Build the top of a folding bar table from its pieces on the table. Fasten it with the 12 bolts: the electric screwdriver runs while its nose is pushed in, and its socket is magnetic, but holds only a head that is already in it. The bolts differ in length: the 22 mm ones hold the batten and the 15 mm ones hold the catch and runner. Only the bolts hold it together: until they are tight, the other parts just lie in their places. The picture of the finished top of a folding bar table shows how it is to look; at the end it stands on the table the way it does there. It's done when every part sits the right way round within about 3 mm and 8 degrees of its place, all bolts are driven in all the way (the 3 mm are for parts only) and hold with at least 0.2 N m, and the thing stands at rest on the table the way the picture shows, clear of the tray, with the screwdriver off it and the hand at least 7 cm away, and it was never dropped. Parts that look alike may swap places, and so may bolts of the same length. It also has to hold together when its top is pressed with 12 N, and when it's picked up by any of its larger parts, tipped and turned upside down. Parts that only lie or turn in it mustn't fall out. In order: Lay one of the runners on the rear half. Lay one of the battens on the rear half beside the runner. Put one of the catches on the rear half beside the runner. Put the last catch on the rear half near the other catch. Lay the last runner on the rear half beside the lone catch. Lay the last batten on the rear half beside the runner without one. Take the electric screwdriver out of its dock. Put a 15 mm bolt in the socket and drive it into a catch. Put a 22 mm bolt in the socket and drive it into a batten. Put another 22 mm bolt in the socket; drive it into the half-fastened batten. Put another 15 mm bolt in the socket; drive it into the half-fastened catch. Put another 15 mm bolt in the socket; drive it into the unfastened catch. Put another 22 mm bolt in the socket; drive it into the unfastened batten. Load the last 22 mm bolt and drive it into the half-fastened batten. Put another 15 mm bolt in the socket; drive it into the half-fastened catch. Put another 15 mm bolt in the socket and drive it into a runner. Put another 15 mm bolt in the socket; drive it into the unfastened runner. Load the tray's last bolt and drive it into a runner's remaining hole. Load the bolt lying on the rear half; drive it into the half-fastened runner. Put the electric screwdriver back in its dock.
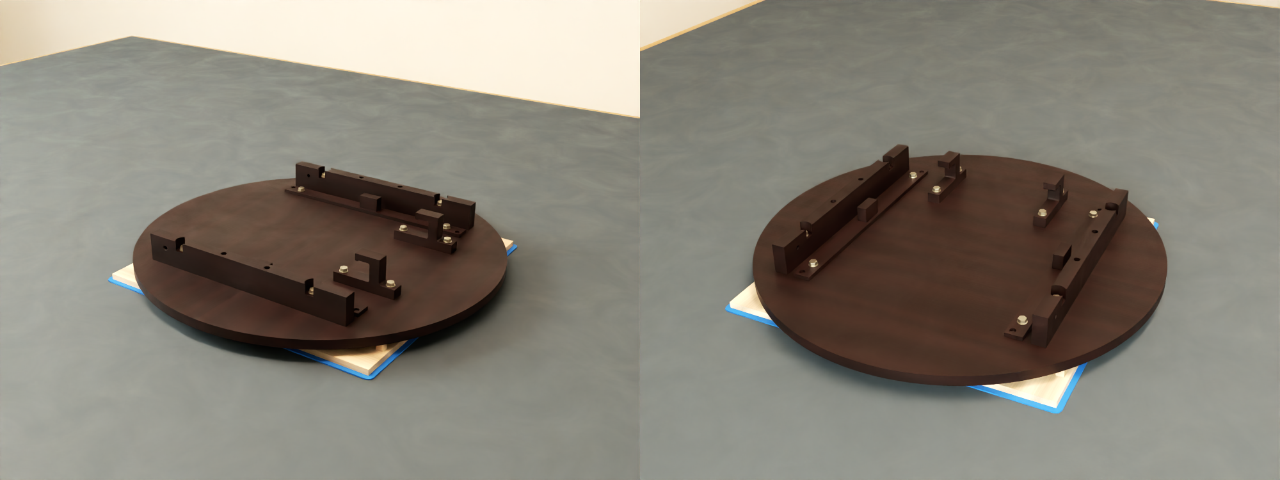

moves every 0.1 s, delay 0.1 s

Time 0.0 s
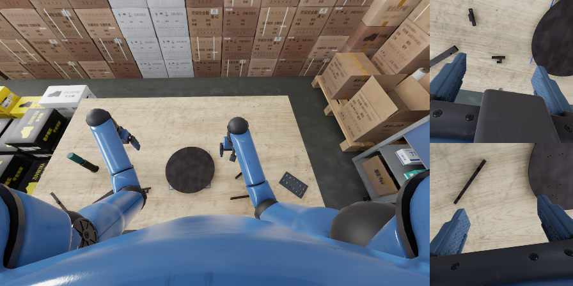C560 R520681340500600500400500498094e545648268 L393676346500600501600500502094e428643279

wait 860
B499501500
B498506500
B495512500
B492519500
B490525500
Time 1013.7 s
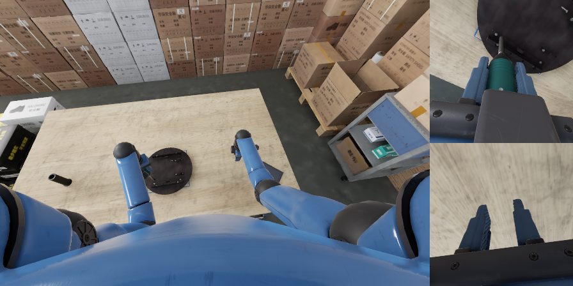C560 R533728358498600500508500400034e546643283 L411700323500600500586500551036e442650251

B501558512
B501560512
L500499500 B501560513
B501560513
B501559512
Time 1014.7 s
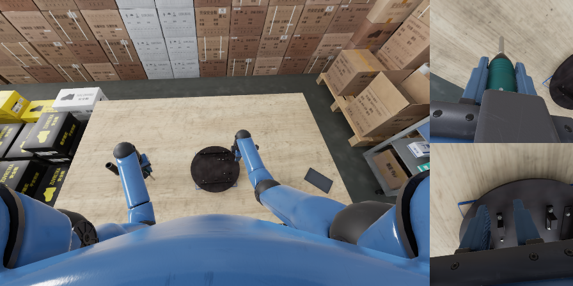C560 R533728358498600500508500400034e550643283 L412700324500600500586500551036e446650251

B501539508
B501534507
B500529506
B500523505
B500516504
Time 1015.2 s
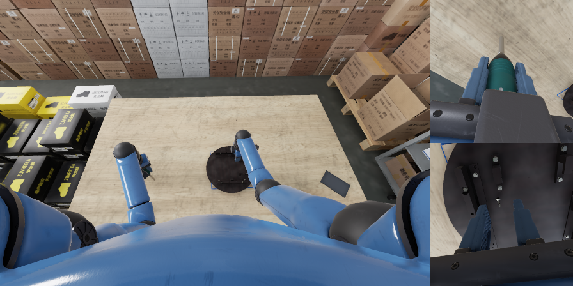C560 R533728358498600500508500400034e549643283 L412700324500600499586500551036e445650251

B501510502
hold
hold
hold
hold
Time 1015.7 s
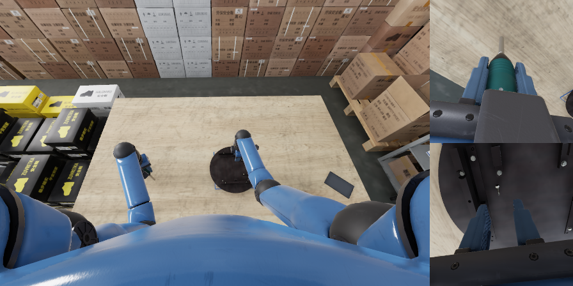C560 R533728358498600500508500400034e547643283 L411700324500600500586500551036e443650251

hold
hold
hold
hold
hold
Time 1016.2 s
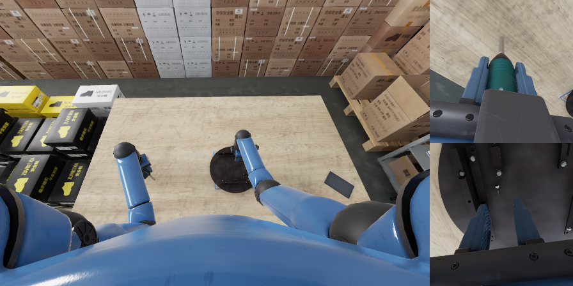C560 R533728358498600500508500400034e547643283 L412700324500600500586500551036e443650251

hold
hold
hold
hold
hold
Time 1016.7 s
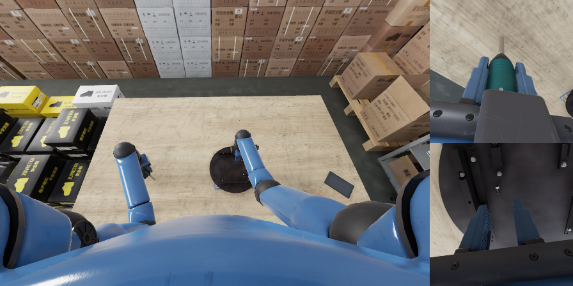C560 R533728358498600500508500400034e547643283 L411700324500600500586500551036e443650251

hold
hold
hold
hold
hold
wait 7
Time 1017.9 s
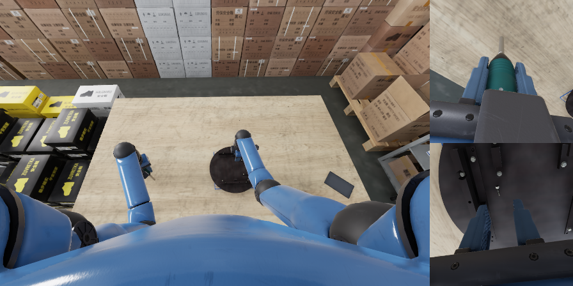C560 R533728358498600500508500400034e547643283 L411700324500600500586500551036e443650251

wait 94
R500500500500500500476
hold
R500501500
R500503500
R500505500
R500506500
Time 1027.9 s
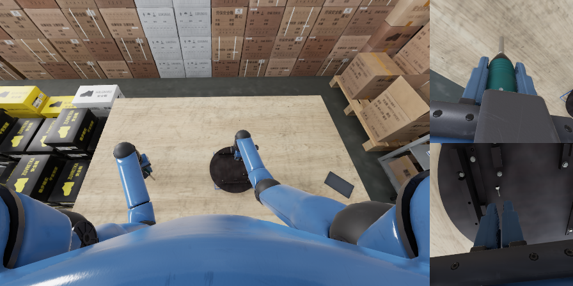C560 R533729358498600500508500400010e546643284 L411700324500600500586500551036e443650251

R500507501
R500508501500501500500
R501509501
R501510500
R500510500
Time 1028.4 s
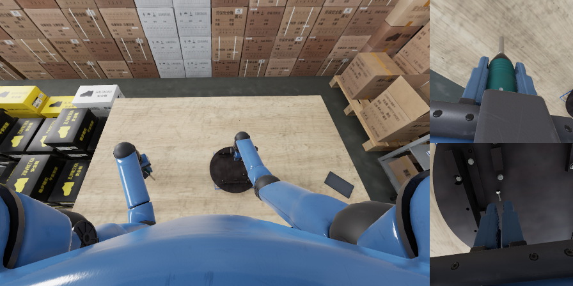C560 R533734358498600499507500400010e546641287 L411700324500600500586500551036e443650251

R500509500
R500508500
R500506500
R500504500
R500502500
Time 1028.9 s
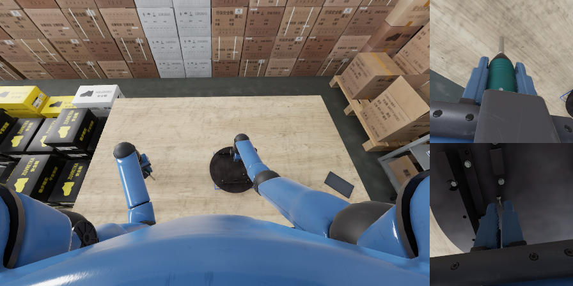C560 R533739358498600500507500400010e545639291 L411700324500600500586500551036e443650251

hold
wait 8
R500501499
R501503499
R501503500
R500503501
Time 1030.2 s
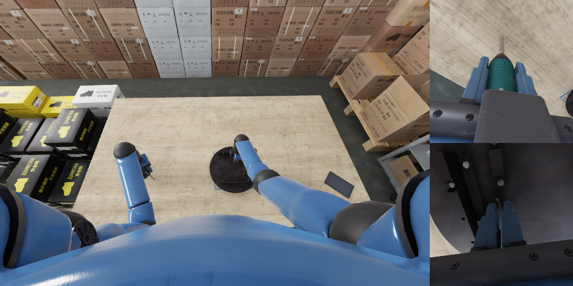C560 R533740358498600500507500400010e545639292 L411700324500600500586500551036e443650251

R500502500
R500501500
hold
R500500500
R500500500501500500491
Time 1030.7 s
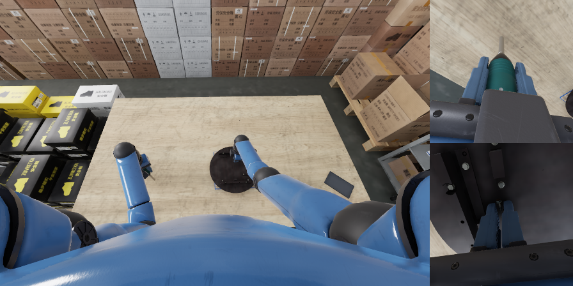C560 R533741358498600500507500400010e545638293 L411700324500600500586500551036e443650251

hold
hold
hold
hold
hold
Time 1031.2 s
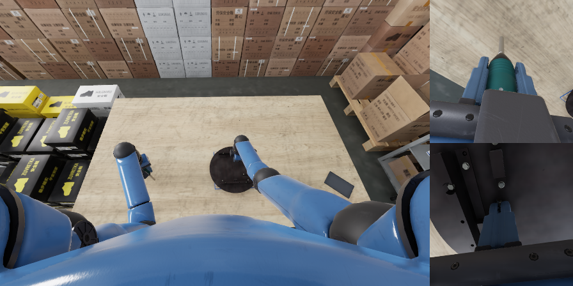C560 R533741359498600500507500400002e545638293 L411700324500600500586500551036e443650251

hold
hold
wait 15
R500497499 L505498501501502500500
R500492499 L512497503502504499500
R500487500500501500500 L524495505503508498500
